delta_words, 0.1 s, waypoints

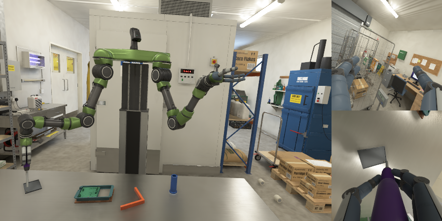R -777 518 972, 24 90 -37, 59 -44 -68, 19, tips 0 -18 144, 12 18 146, -12 17 146. L 364 -55 918, 79 -23 -57, -61 -25 -75, 118, tips 0 68 145, 12 -67 146, -12 -67 147. Base. Camera 1433, 1 17 99, 100 -6 0

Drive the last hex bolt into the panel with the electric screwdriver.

R left 20 down 40 away 60 tipnear 19 cw 15 tipright 16 close 15t500526487i500475488m500475489 L right 1 near 1 tipaway 0 close 1t500500500i500502500m500502500 B500500500
